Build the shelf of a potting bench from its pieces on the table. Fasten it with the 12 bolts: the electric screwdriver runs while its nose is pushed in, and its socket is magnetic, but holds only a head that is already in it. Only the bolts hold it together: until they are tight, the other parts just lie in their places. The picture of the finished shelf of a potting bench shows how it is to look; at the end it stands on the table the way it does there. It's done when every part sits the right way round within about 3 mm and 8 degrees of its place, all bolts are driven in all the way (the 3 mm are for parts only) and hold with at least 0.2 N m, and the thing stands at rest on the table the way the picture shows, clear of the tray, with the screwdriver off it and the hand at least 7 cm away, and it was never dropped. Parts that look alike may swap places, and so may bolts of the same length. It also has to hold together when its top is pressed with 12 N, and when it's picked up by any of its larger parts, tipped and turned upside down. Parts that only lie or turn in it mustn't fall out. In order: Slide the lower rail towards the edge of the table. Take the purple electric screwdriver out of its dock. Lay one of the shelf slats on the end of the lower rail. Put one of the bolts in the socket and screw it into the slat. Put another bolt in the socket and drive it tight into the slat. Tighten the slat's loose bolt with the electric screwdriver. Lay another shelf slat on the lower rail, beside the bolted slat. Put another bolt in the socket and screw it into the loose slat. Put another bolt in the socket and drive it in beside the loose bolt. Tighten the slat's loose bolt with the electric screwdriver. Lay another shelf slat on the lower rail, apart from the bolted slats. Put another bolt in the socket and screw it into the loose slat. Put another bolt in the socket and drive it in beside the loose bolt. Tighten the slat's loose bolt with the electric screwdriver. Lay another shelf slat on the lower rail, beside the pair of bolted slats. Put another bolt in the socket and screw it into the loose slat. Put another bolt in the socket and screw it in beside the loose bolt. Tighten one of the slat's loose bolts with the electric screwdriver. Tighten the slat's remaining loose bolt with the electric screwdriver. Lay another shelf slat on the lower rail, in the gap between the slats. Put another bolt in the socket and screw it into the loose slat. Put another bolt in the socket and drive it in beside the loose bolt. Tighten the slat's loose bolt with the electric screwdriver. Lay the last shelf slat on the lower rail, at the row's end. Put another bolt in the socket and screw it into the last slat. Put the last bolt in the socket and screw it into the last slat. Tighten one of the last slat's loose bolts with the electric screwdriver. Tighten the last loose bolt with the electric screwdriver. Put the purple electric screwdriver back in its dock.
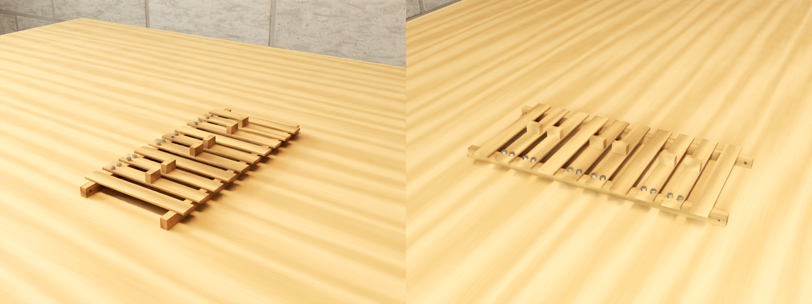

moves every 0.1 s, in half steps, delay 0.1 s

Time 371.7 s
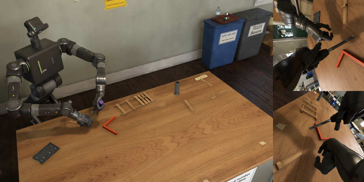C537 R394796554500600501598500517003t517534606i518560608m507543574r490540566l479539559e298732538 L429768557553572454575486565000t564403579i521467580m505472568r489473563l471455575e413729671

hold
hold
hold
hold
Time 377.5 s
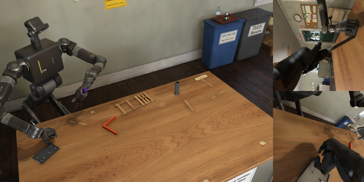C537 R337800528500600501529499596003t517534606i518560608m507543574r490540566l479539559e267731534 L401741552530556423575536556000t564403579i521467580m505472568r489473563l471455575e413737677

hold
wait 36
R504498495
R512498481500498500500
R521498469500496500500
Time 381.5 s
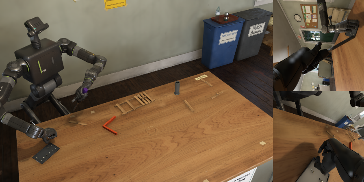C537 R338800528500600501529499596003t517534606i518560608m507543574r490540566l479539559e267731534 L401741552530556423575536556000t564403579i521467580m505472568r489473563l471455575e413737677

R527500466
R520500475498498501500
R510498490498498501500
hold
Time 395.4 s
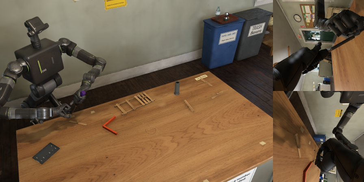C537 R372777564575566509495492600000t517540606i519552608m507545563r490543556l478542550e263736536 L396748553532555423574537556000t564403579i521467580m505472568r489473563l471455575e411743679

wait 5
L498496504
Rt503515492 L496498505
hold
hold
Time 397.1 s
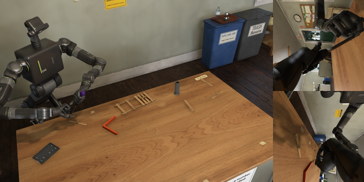C537 R372777564575566509495492600000t518540606i519552608m507545563r490543556l478542550e263736536 L396748553531555423574537556000t564403579i521467580m505472568r489473563l471455575e410743679

L497494499
L498496497
L501498497
L502498499
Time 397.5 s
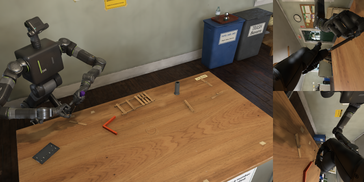C537 R372777564575566509495492600000t518540606i519552608m507545563r490543556l478542550e263736536 L396748552531555423574537556000t564403579i521467580m505472568r489473563l471455575e410743678

Ri504484486 L502498503
L503498505
Rt502514492 L502498508
L501496509
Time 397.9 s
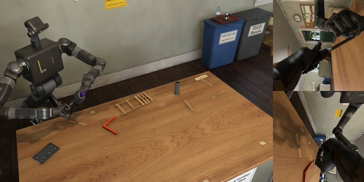C537 R372777564575566509495492600000t518540606i519552608m507545563r490543556l478542550e263736536 L396748552531555423574537556000t564403579i521467580m505472568r489473563l471455575e410743678

L498494508
L494494506
L494496501
L495498499
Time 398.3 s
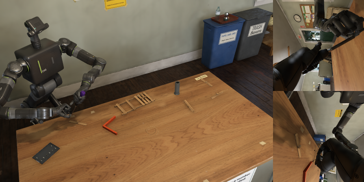C537 R372777564575566509495492600000t518540606i519552608m507545563r490543556l478542550e263736536 L396748553532555423574537556000t564404579i521467580m505472568r489473563l471455574e410743679

Li500500497e502496496
R502496503 L500498500m500499497
L503498501
L504498502
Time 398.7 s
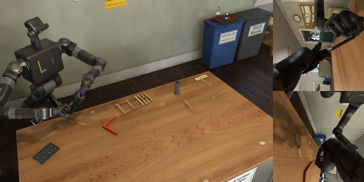C537 R372777564575566509495492600000t518540606i519552608m507545563r490543556l478542550e263736536 L396748552531555423574536556000t564404579i521467580m505472567r489473563l471455574e411743678

hold
L501498506
L499496505
L497496506
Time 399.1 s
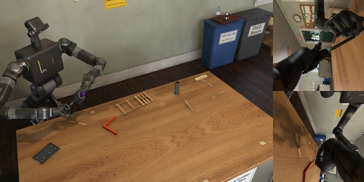C537 R372777565575566509495492600000t518540606i519552608m507545563r490543556l478542550e263736536 L396748553531555423574537556000t564404579i521467580m505472567r489473563l471455574e411742678

hold
L497496502
L496496500
hold
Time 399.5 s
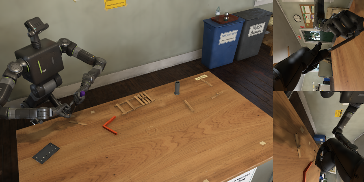C537 R372777565575566509495492600000t518540606i519552608m507545563r490543556l478542550e263736536 L396748553531555423574536556000t564404579i521467580m505472567r489473563l471455574e411743678

L497496502
hold
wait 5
R501496502503496501500 L498496504497504502500
R501496502504490500500 L498496504492508502500
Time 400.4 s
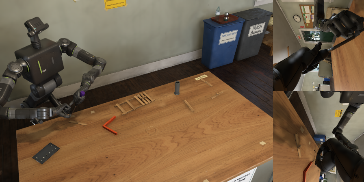C537 R372777565575566510494492600000t518540606i519552608m507545563r490543556l478542550e263736536 L396748553531555423575536556000t564404579i521467580m505472567r489473563l471455574e411743678

R501498502509484499500 L499496503490516503500
R500498500513478499500 L496496500488520503500
R502498499517474497500 L495494499483524503500
R502498499517474497500 L492494498483526503500
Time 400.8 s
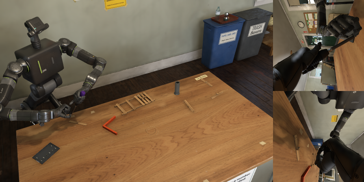C537 R372777565573564523483485597000t518540606i519552608m507545563r490543556l478542550e266738537 L395747552522549416580541544000t564404579i521467580m505472567r489473563l471455574e411743679

R502496499515474498500 L493494500483526503500
R502494499515474498500 L491492501485524502500
R501494502511482498500 L494494501489518502500
R501496502
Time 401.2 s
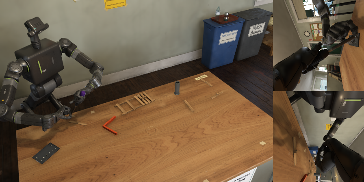C537 R372776565569559542466475591000t518540606i519552608m507545563r490543556l478542550e274742538 L393746551506540408585545525000t564404579i521467580m505472567r489473563l471455574e404752675

hold
L498496504
hold
L499496503501500502500
hold
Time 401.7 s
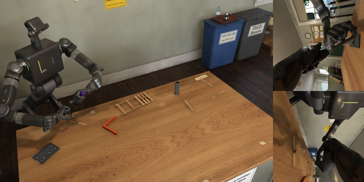C537 R372776565568559544465474590000t518540606i519552608m507545563r490543556l478542550e276743538 L393746551504539408586546523000t564404579i521467580m505472567r489473563l471455574e403753674

L497498502
R499496503500498500500
R499496503503494501500 L494498501498504501500
R502496503506488499500 L494496501494510501500
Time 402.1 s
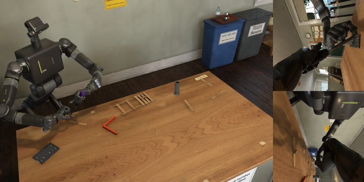C537 R372776565568559544464474590000t518540606i519552608m507545563r490543556l478542550e276743538 L392746551504539408586546523000t564404579i521467580m505472567r489473563l471455574e403753674

R504498502511482498500t502513493i504484485 L494498501489518502500
R503498501515478498500 L496496500486524504500
R503496501517474497500e559520519 L493494500484526505500
R501496502517472497500 L491492501483526503500
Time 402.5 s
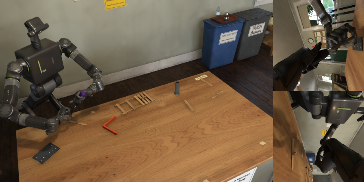C537 R372776565562554557454467582000t518540606i519551608m507545563r490543556l478542550e282745539 L391746550491531405587548508000t564404579i521467580m505472567r489473563l471455574e400754670

R502498503515472498500i504484486 L490490503483524503500
R501498502513476499500 L491490505485522502500
R502498503509484499500t501512494i504485488 L495492503490514503500
Rt501514491i502488492l500500501
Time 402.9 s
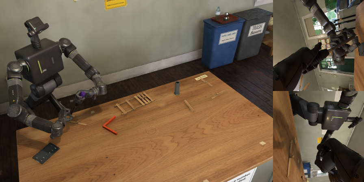C537 R372776565552547571440460570000t519541606i520550606m507545563r490543556l478542550e294747543 L389744551475521405586549488000t564404579i521467580m505472567r489473563l471455574e397753663

Ri503488492 Li500500497
Rt502515490i503487491 L499494503500500500500
Rt502516490i503486490
R500498504
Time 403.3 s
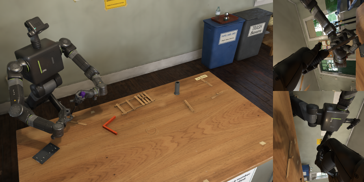C537 R372776566551546573439460568000t518541606i519550607m507545563r490543556l478542551e296747544 L388744551473520406586549486000t565404579i521467579m505472567r489473563l471455574e396752661

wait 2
Ri503486490r500500501
Rt501509494i502493495m500500502r500499502l501499502
Rt500499499i500504499m500499507r500498506l501497504
Rt499493500i499510501l501498507
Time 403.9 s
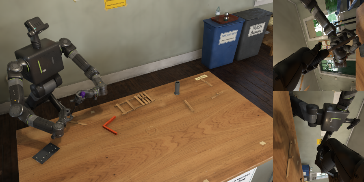C537 R372776566551546573439460568000t518541606i519550607m507545563r490543557l478542552e296747544 L389744551473521406586549486000t565404579i521467579m505472567r489473563l471455574e396752661

Rm499499509
Ri498508502r500500502
R499498503i499503501r500500502l500500502
Ri500501500
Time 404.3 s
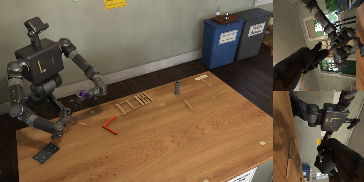C537 R372776566551546573439460568001t517535606i518560608m506543573r490541562l479539558e296747544 L389744550474520406586549486000t564404579i521467580m505472567r489473563l471455574e396752661

Rr500500502
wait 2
Rr500499501
hold
Rr500499501
hold
B501501502
B507507509
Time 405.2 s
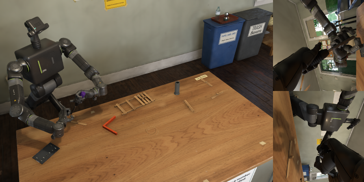C537 R372776566551546573439460568003t517534606i518561608m506543574r490540566l479539560e296747544 L389744550474520406586549487000t564404579i521467580m505472567r489473563l471455574e396752661

B516516521
B526526533
B534535544
B540542552
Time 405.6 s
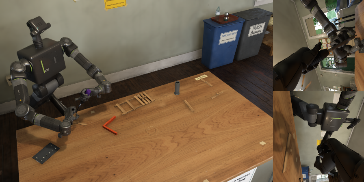C537 R384776571547546575435460565003t517534606i518561608m506543574r490540566l479539560e311747545 L401744556479520404587549491000t564404579i521467580m505472567r489473563l471455574e404752668

B543546557
L497496502 B544547559
B543545557
B540543554
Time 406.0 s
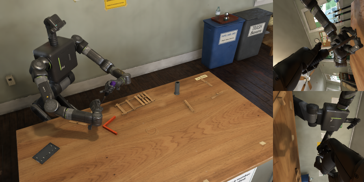C537 R424776591534546582426459554003t517534606i518561608m506543574r490540566l479539560e354747553 L444744579494520402587550505000t564404579i521467580m505472567r489473563l471455574e427752689

B534536546
B527529536
B519519524
B510509512
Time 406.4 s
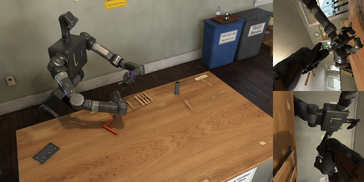C537 R453776613522546586419459543003t517534606i518561608m506543574r490540566l479539560e389747565 L474744604508520402585550517000t564404579i521467580m505472567r489473563l471455574e442752710

hold
hold
hold
hold
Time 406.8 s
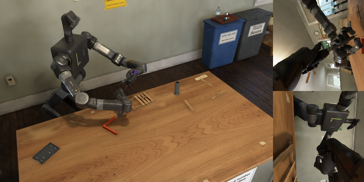C537 R456776615521546586418460541003t517534606i518561608m506543574r490540566l479539560e394747567 L478744607510520402585549518000t564404579i521467580m505472567r489473563l471455574e445752714

hold
hold
hold
hold
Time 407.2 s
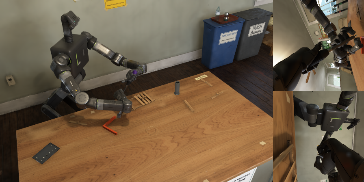C537 R457776616521546586418460541003t517534606i518561608m506543574r490540566l479539560e394747568 L478744607510520402585550519000t564404579i521467580m505472567r489473563l471455574e445752713

hold
hold
hold
hold
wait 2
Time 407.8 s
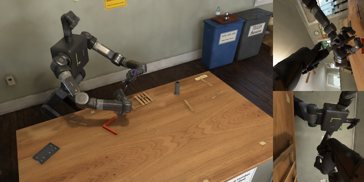C537 R457776615521546586418460541003t517534606i518561608m506543574r490540566l479539560e394747568 L478744607510520402585549519000t564404579i521467580m505472567r489473563l471455574e445752713

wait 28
R495500503 L499492505
R488506503 L502484508
R480504493 L505480513506498499500
R479488475499504503500 L507484517514494496500
R486466464497510506500 L510494522524488493500
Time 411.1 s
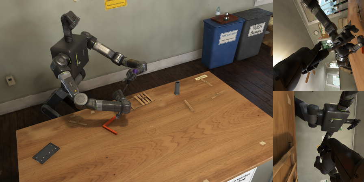C537 R454777614521546586419460542003t517534606i518561608m506543574r490540566l479539560e392748567 L479742609511522403585549520000t564404579i521467580m505472567r489473563l471455574e446751714

R502448476494520513500 L511500526530484492500
R515438494492526518500 L514502531532482491500
R519434505491532524500e475472468 L512504532533480490500
R518440508491534524500 L514506531533478490500
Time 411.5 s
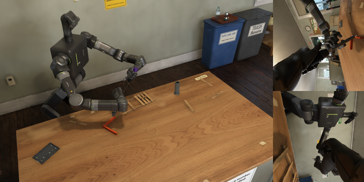C537 R456768610528552581429454554003t517534606i518561608m506543574r490540566l479539560e387745561 L482743613523539411584538538000t564404579i521467580m505472567r489473563l471455574e449748723

R519446505490534522500 L514504531531476489500
R520452502490532522500 L515502533528476488500
R520456502490532522500 L516504535525474488500
R519464505492534523500 L518506536521470485500
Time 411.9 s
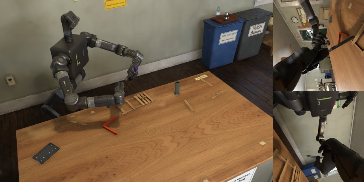C537 R460758610535563569451449571003t517534606i518561608m506543574r490540566l479539560e382739555 L486746620540553425579522558000t564404579i521467580m505472567r489473563l471455574e453741734

R519474505492534523500e483474482 L517510537519468482500
R519480505491534521500 L515510538517470481500
R522484506490534522500 L515510542511470480500
R522492506490534522500 L519512545506468478500
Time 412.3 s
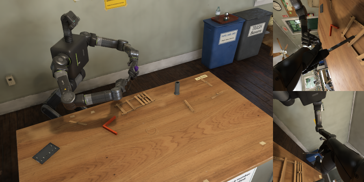C537 R464754610539573556477448582003t517534606i518561608m506543574r490540566l479539560e379734552 L491748627560556443567505575000t564404579i521467579m505472567r489473563l471455574e455733743

R522496506490532522500 L523514547499470475500
R522502506490532522500 L524516549496472472500
R522506506490534522500 L526518552490476471500
R524514505490534522500 L525522548488482472500
